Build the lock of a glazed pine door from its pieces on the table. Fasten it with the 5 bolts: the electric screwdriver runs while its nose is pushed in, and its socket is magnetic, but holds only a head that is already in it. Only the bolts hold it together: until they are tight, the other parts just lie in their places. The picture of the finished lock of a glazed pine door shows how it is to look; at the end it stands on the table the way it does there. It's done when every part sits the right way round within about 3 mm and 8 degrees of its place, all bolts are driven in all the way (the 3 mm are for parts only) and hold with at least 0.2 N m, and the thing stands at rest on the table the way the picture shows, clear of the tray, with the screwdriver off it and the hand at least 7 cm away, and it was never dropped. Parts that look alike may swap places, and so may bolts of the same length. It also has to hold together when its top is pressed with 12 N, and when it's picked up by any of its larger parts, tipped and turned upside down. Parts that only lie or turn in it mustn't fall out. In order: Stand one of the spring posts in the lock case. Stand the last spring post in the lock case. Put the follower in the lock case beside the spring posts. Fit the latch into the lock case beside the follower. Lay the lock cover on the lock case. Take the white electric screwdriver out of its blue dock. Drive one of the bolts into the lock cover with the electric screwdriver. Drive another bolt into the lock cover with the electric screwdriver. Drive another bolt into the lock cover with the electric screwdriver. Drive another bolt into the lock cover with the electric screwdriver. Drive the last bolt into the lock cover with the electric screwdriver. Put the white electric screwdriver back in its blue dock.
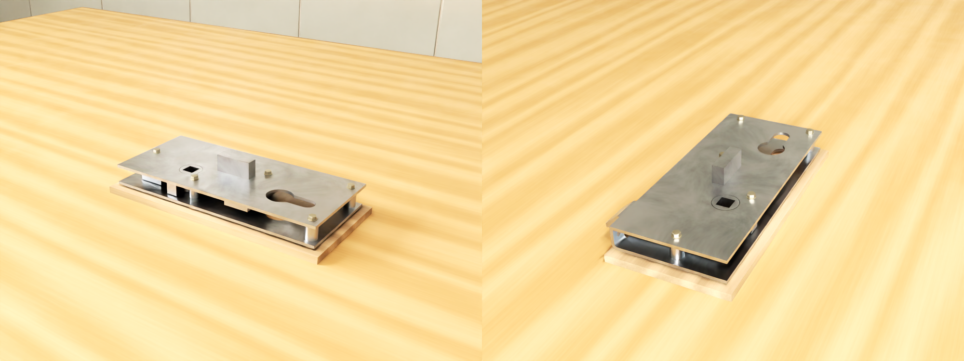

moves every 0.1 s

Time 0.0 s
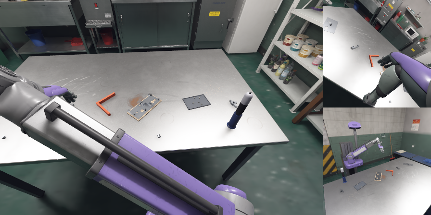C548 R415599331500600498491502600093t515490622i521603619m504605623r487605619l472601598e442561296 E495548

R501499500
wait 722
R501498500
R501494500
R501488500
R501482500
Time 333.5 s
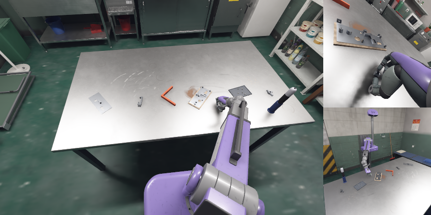C555 R601723406497600500486499599010t518527604i518568606m506536586r491531578l482532570e598664358 E494555

R501487499499500498500
R503485498498501495500
R505484498496503492500
R507486497494504489500
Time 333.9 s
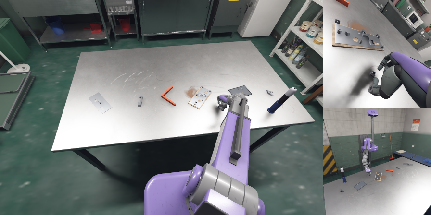C555 R603718406504600496488504599010t518527604i518568606m506536586r491531578l482532570e596659359 E494555

R508489497493505486500
R509493495493505484500
R509494495493506482500
R509495494495506481500
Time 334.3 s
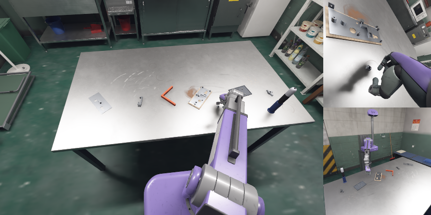C555 R607715403523596486498515599010t518527604i518568606m506536586r491531578l482532570e590654361 E494555

R508496495496506480500
R507497495497505480500
R505497496498503480500
R503498497500502480500
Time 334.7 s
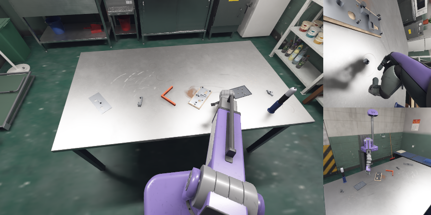C555 R611714401546587480508518598010t518527604i518568606m506536586r491531578l482532570e581655361 E494555

R500499497501500480500
R496500498502499480500
R492500498503497481500
R488500500505494481500
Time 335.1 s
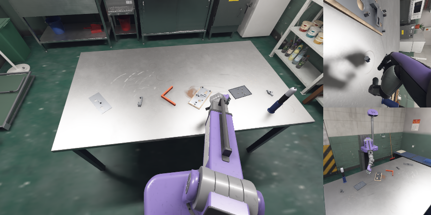C555 R611714401566573483511513599010t518527604i518568606m506536586r491531578l482532570e571660359 E494555

R484501502506492482500
R480502505506489484500
R476503507506488486500
R473503508505487488500
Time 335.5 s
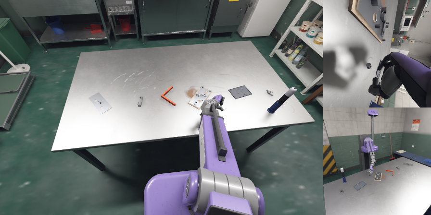C555 R604714403581558499499504600010t518527604i518568606m506536586r491531578l482532570e561667355 E494555

R474504506505488490500
R478503504504489493500
R484503502502492495500
R491502501501495497500
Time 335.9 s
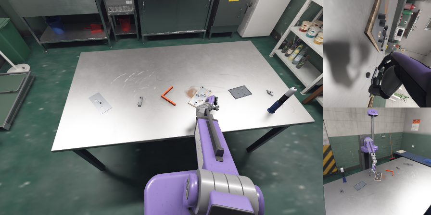C555 R596715406586550511487500599010t518527604i518568606m506536586r491531578l482532570e555673351 E494555

hold
hold
hold
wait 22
R503501500
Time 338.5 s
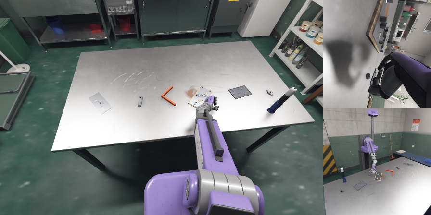C555 R596715406586550513486500599010t518527604i518568606m506536586r491531578l482532570e555673350 E494555

R505504500
R509508500
R511511500500499501500
R513513500
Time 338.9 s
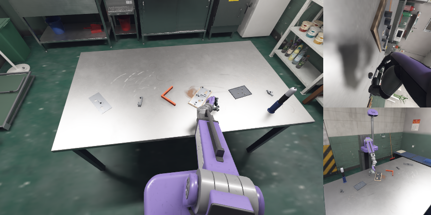C555 R599718406586550513485500599010t518527604i518568606m506536586r491531578l482532570e557676351 E494555

R513512501
R511510501
R508507501
R506504500
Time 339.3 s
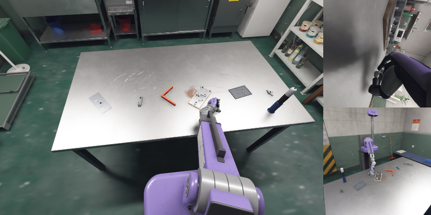C555 R603722407585550513485499599010t518527604i518568606m506536586r491531578l482532570e561679351 E494555

R505502500
hold
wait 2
Rt500504500i500496499
Rt500505500i500495499
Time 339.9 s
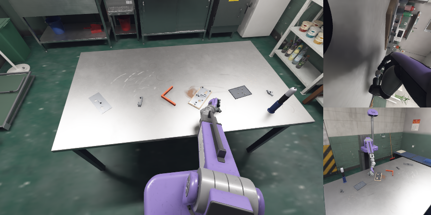C555 R604722407585550514485499599009t517528604i518568605m506536586r491531578l482532570e562680352 E494555

hold
Rt501503500i501495499
Ri501495499
hold
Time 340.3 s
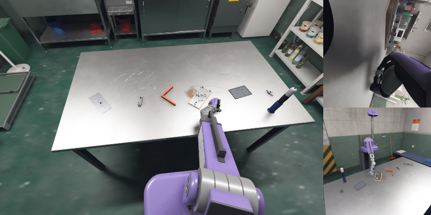C555 R604722407585550514485499599002t517533604i518562604m506536586r491531578l482532570e562680352 E494555

Rt501502500i501495499
Rt500503500
Rt500501500i500499500
Rt500501499i500498499m500499498r500500498l501500499
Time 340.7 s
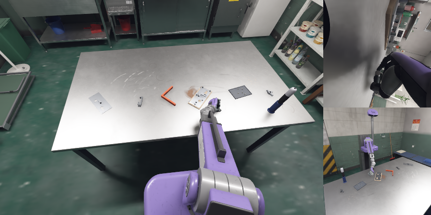C555 R604722407585550514485499599000t517533604i519560605m506536586r491531578l482532570e562680352 E494555

Rm500498496r500499496l501500497
Rt501502498i501497498m500498496l501499496
Rt501502499m500498496r500499496
Rm500499496r500499496l501500497
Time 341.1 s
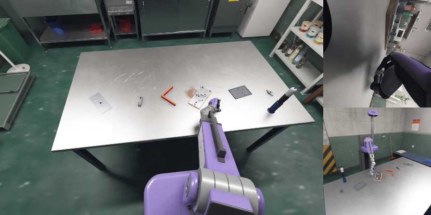C555 R604722407585550514485499599000t518534603i519560604m506534582r491530575l482531566e562680352 E494555

Rr500499496l501500498
R500500500m500500497
R500499500499501502500r500500497
R500497500499502506500
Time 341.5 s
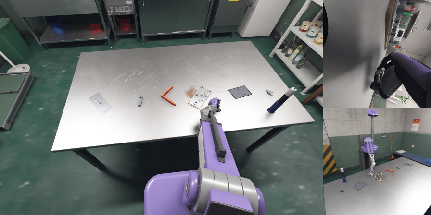C555 R604722407585551513485500599000t518535604i519560604m506534579r492530572l483531564e562679352 E494555

R501496500499504510500
R501495500500506513500
R501496500500507516500
R501496500500508518500
